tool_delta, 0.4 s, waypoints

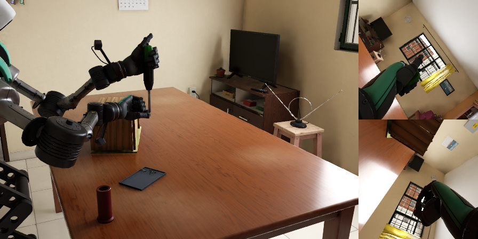R -98 373 1245, 97 16 19, -18 -4 98, 0, tips 16 39 106, 19 52 108, 7 45 63, -10 43 56, -22 42 51. L -57 154 1223, 93 -24 -27, -24 15 -96, 0, tips 67 -94 79, 21 -37 82, 5 -28 71, -11 -29 70, -29 -44 76. Base. Camera 582, 0 30 95, 100 0 0

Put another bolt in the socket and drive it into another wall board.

R500500500500500500500t501504498i501496497m500500500r500500500l501500500 L502500500500499500500t496498501i500500498m500497496r500499496l500500499 B500500500
